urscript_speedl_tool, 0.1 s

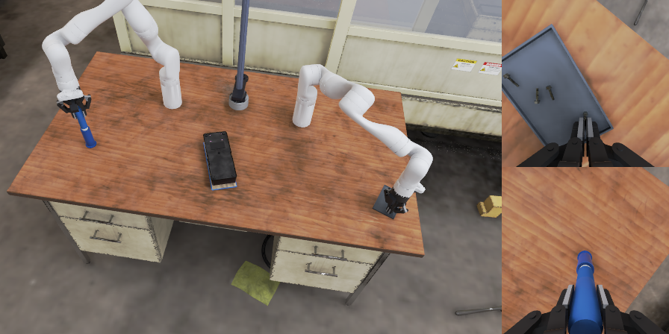R -656 1188 1188, -2 100 0, -93 -2 -37, 30. L 661 1362 870, 0 100 0, 46 0 -89, 2. Camera 2151, 4 79 62, 100 -5 0

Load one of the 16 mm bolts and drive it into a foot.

speedl(in_tool([-0.001, 0.002, -0.062, 0.00, 0.00, 0.00]), a=5) # right
rq_move(254) # right
speedl(in_tool([-0.011, -0.002, -0.059, -0.01, 0.01, 0.10]), a=5) # left
rq_move(254) # left
